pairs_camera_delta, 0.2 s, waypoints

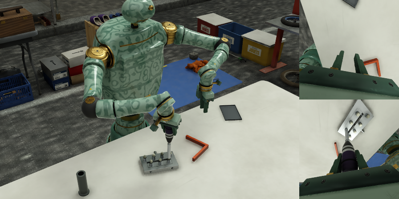R 90 140 1511, 17 62 76, -89 -23 38, 37. L 287 47 1800, 1 84 54, 30 51 -81, 32. Base. Camera 1132, -1 -84 -54

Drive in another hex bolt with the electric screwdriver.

R: position x=+0 y=+3 z=+1 rotation rx=-0.4 ry=-0.1 rz=+0.1 grip=-10 | L: position x=+0 y=+0 z=+0 | base forward=+0 left=+0 turn_left=+0.0
